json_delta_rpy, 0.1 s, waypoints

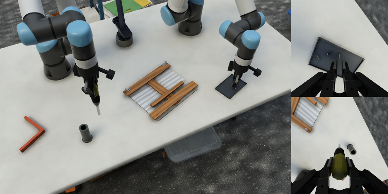R 501 -321 261, 0 0 -100, 82 -58 0, 33. L 582 361 50, 0 0 -100, 70 -71 0, 11. Camera 1210 -422 1073, -56 26 -78, 43 90 -1

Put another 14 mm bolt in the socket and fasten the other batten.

{"right": {"position": {"x": 0.0, "y": 0.4, "z": 1.3}, "rotation": {"roll": 0.1, "pitch": 0.0, "yaw": 0.0}, "grip": 0.26}, "left": {"position": {"x": 0.3, "y": 0.0, "z": -14.7}, "rotation": {"roll": 0.0, "pitch": 0.0, "yaw": 1.0}}}
